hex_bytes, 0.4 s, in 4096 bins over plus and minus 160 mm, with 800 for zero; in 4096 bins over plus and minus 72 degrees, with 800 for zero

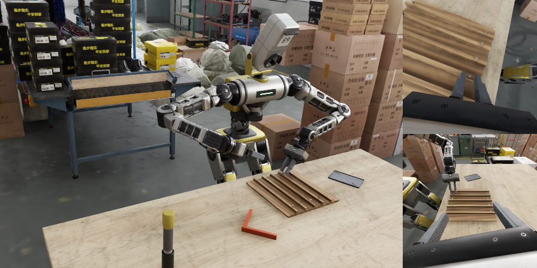R 230 656 1350, 78 46 43, 56 -20 -80, 100. L 440 857 1604, -51 75 -42, -63 1 78, 20. Base. Camera 897, 2 39 92, 100 -5 0

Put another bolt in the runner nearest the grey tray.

8008008008008008001798747916AC7F97CE86CD17800800800
